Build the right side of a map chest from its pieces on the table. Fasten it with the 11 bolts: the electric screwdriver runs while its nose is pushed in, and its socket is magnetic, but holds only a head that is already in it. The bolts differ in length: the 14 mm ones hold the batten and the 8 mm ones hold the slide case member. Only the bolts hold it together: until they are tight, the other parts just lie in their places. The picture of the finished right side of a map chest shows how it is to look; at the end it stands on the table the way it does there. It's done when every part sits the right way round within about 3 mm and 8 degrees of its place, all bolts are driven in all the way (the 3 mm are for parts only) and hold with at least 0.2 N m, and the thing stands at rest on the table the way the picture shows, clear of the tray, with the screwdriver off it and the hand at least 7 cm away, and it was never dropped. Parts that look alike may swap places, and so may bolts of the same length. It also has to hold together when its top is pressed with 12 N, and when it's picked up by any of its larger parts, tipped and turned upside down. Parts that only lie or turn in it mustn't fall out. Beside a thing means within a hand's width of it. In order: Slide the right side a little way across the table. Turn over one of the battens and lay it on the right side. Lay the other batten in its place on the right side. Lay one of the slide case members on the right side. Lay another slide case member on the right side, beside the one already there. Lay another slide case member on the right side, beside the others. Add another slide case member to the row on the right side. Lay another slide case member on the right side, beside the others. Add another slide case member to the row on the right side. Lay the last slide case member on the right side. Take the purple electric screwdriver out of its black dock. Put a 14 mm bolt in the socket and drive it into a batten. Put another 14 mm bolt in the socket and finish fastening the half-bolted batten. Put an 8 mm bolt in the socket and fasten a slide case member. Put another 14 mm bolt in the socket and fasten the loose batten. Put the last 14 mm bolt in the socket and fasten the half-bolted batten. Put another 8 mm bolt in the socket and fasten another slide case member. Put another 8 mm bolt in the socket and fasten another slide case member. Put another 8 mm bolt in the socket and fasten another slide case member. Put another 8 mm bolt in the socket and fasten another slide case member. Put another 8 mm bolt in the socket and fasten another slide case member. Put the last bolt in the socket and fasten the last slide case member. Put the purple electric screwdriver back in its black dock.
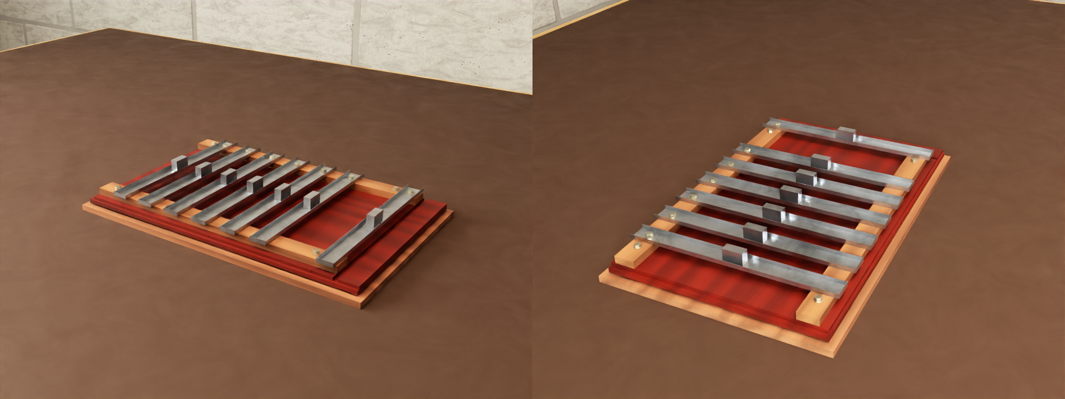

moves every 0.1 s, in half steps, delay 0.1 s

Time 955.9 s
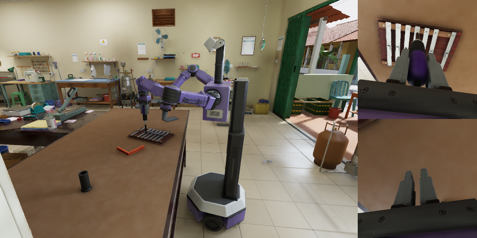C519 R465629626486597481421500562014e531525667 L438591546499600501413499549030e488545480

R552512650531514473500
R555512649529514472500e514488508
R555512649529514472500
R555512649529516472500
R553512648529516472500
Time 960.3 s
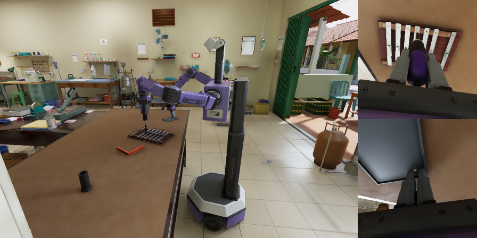C519 R485643685526594521436501577008e529531670 L438591546499600501413499549030e488545480

hold
hold
hold
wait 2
R500500500500500500503
R500500500500500500503
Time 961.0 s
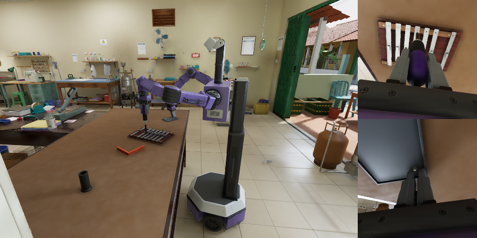C519 R485643685526594520436501577008e529531670 L438591546499600501413499549030e488545480

R500500500500500500497
R498500499
R498500496
hold
R497500498500500500495
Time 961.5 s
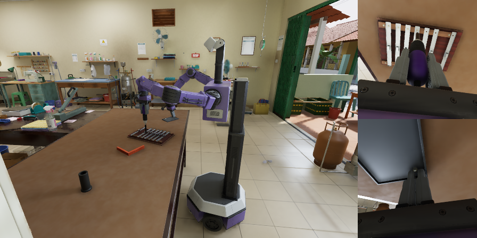C519 R485643685526594520436501577004e529531670 L438591547499600501413499549030e488545480

R498500499
hold
hold
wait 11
R500496500 L502496507
R502486501 L508496519503500500500
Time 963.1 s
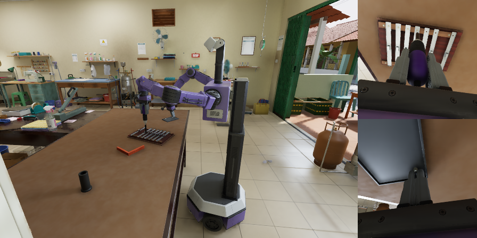C519 R484643685526594520436501577002e529531670 L438591546499600501413499549030e488545480

R498474499498498503500 L516492542504498498500
R496462495491492508500 L527490568508498496500
R491458486481482518500 L534488594511496496500
R484458475467472530500 L542486617514496495500e476490555
R477466465453462539500 L545484627515496494500
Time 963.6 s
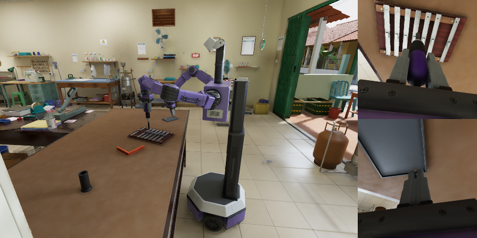C519 R483636683519597516432502573002e533527672 L442590558501600506412498548030e486543484

R472472454442454547500e600512603 L547484631515496494500
R471478448434450548500 L547484631516496492500
R474482445431448545500 L545486632515494494500e479492574
R477484450435454539500 L545488632516494495500
R482488461447462530500 L547490633516494495500
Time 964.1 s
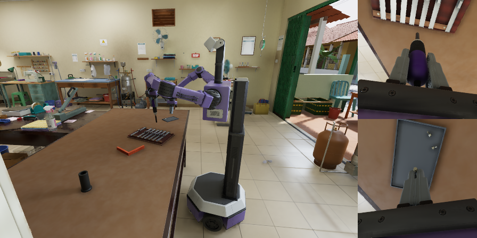C519 R477631672488595470409502541002e555534695 L452587589506598517410498544030e480540502

R488490473462474521500 L547490633518496493500e487500583
R495494484476484512500 L548490632518496493500
L547490631518496493500
L547492631516494495500e501506588
L547492631516494495500
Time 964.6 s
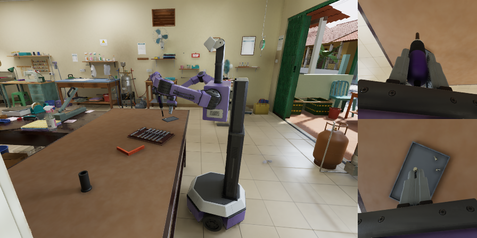C519 R476630669484586452405499530002e558542700 L461586614509596528409497541030e478540517

L548494632516494495500
L546494628516494495500e514512594
L540500616515496496500
L534506598512496497500
L523516572
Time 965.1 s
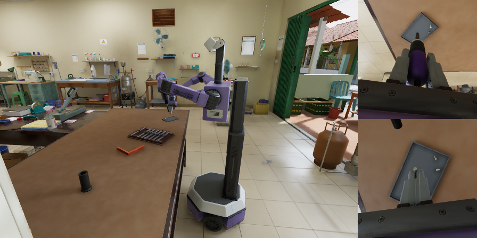C519 R476630669484586452405499530002e558543700 L470586640512592538407496537030e481542537

L517520548506498499500
L509520527
L504514511
L500506503
hold
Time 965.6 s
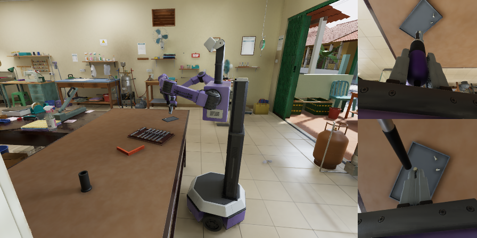C519 R476630669484586452405500530002e558543700 L473590649512591540407496536030e483544545

hold
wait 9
L497502500
L493506502
L490512503
L491514506
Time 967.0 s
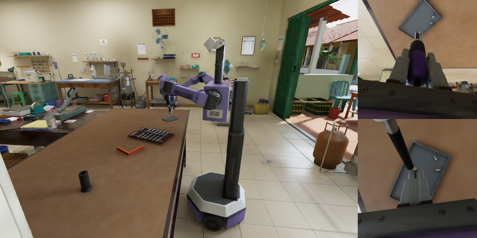C519 R476630669484586452405500530002e558543700 L472591649512591540407496536030e483545545

L495514506
L498514506
L501510506
L500508503
hold
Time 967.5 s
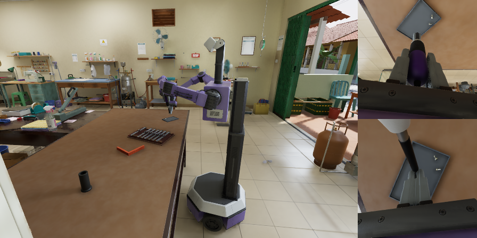C519 R476630669484586452405500530002e558543700 L471594651512591540407496536030e483546547

hold
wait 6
L500500503
hold
L498500503
hold
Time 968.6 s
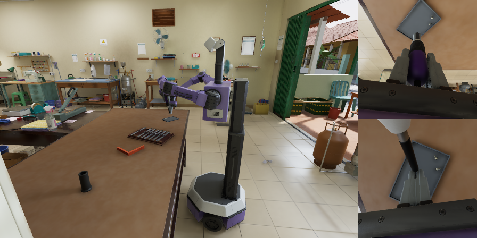C519 R476630669484586452405500530002e558543700 L471594651512591540407496537030e483547548

hold
hold
L501500498
hold
hold
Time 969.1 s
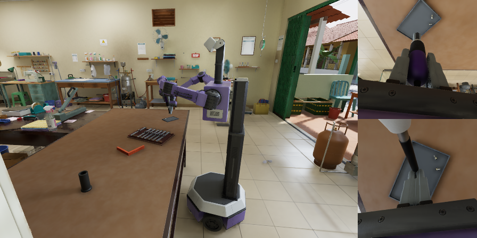C519 R476630669484586452405500530002e558543700 L471594651512591540407496537030e483547548

L501500498
hold
hold
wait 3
L499500502
L498500503
